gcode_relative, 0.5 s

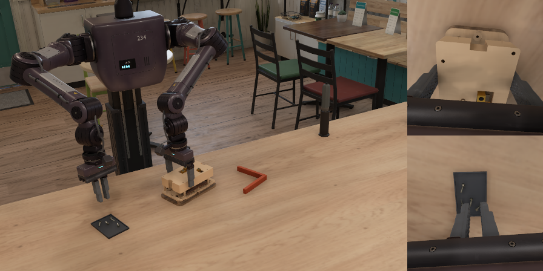R 586 -284 884, 10 3 -99, 35 -94 1, 15. L 508 8 828, 0 1 -100, -94 -35 0, 98. Base. Camera 1919 -507 1662, -84 36 -41, 42 91 -5

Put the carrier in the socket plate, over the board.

T2 G91 G1 X0.2 Y1.5 Z-1.2 A0.0 B0.0 C0.0 S86.0
